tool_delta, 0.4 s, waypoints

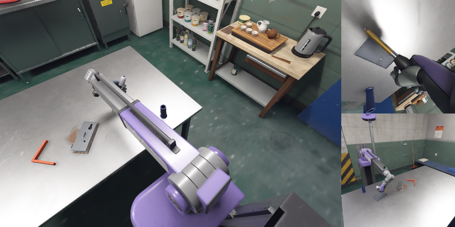R -271 772 679, 88 40 -25, -14 73 67, 0, tips 36 65 102, 19 31 74, 6 29 74, -8 26 69, -20 27 70. Base. Head -38 55. Camera 894, 0 82 57, 100 0 0

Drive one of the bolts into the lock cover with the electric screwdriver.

R535472406476459525500t498503498i501499489m500500500r499502483l503500478
